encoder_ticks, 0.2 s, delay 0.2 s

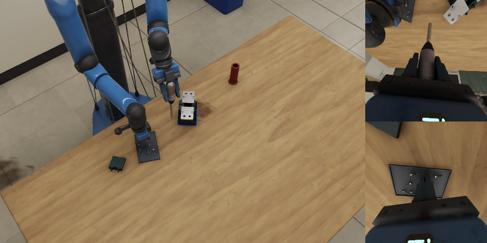R joints -4 6 83 1 -89 -74, 472 -184 22, 0 2 -100, -98 20 0, 3. L joints -35 19 111 -10 -103 15, 525 -50 291, 46 -12 -88, 26 97 0, 39. Torso joints 742. Base. Camera 1242 -577 1359, -45 37 -81, 64 77 -1
2001,2118,2989,2059,1038,1201,3,1651,2259,3311,1938,879,2224,39,742,0,0,2048

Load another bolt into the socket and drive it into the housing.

2020,2113,3064,2104,971,1270,0,1616,2274,3265,1923,905,2257,1,742,0,0,2048
